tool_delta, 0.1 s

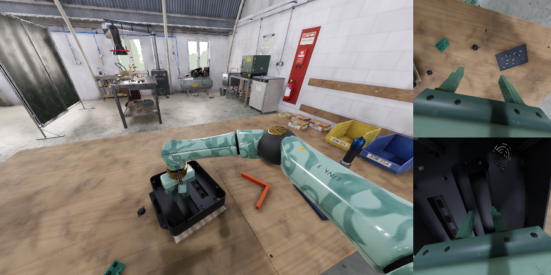R -98 462 351, 1 100 -1, -83 0 -56, 37. L -437 279 66, 0 100 0, -94 0 -33, 78. Base. Head -19 30. Camera 502, 0 50 87, 100 0 0

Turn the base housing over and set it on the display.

R500501502500500500522 L500500500 B500500500
